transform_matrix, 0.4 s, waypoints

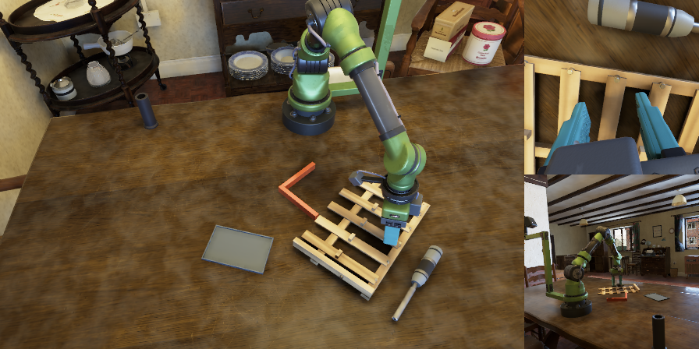R 476 83 814, 6 11 -99, 88 -47 0, 52. Camera 884 -242 1508, -66 6 -74, 14 99 -4
matrix: 0.469 0.881 0.060 0.476 0.874 -0.473 0.110 0.083 0.126 0.001 -0.992 0.814; gripper: 0.052

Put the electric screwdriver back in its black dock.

matrix: 0.792 0.597 0.131 0.494 0.588 -0.803 0.099 0.098 0.165 -0.001 -0.986 0.813
